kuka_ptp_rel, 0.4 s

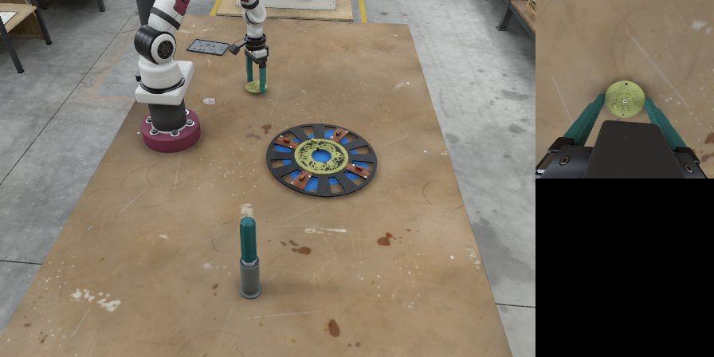R joints -52 39 116 -7 28 8, 220 283 777, 0 0 -100, 60 -80 0, 74. Camera 385 -996 1563, -7 72 -69, 100 10 0

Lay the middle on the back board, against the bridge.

PTP_REL {A1 0.29, A2 -2.41, A3 0.18, A4 -0.70, A5 2.56, A6 -1.43}
GRIP(63.7)
